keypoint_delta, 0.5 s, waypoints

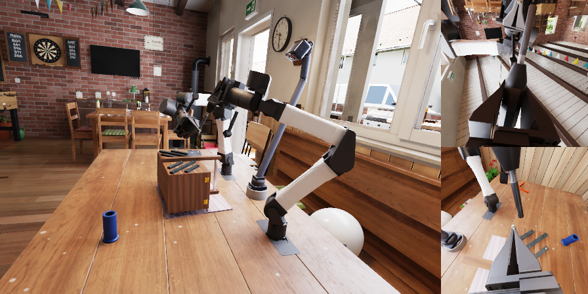R -77 167 915, 45 48 -75, -74 -26 -62, 1. L -25 46 880, -65 -16 74, -70 -26 -67, 34. Camera 483, 2 24 97, 100 -7 0

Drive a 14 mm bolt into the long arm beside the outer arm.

R500500500496499497503501503 L500499513518504519507499500
